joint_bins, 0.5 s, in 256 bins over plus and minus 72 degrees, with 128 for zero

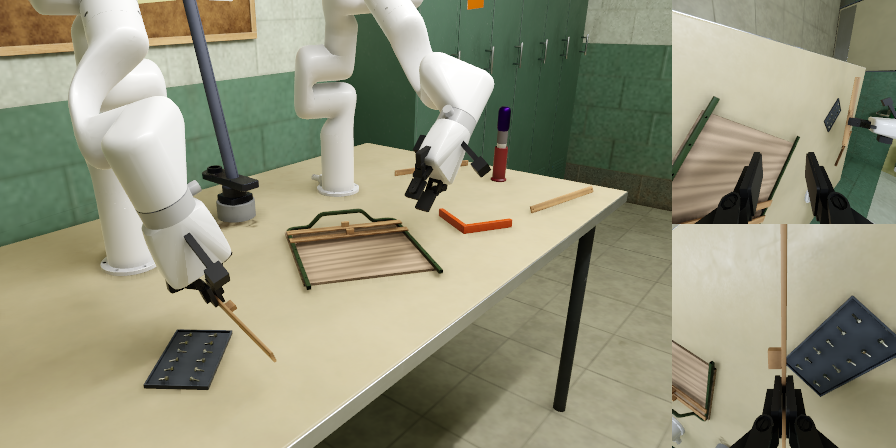R joints -2 5 -16 133 26 52 -25, 470 -400 110, 0 34 -94, -19 -92 -33, 3. L joints 30 17 -13 115 61 53 -21, 549 45 167, 0 -68 -73, 3 -73 68, 44. Camera 1127 -812 512, -64 68 -37, 73 68 -2

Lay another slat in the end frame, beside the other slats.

138 122 140 137 147 124 130 0 127 129 129 127 130 129 124 126
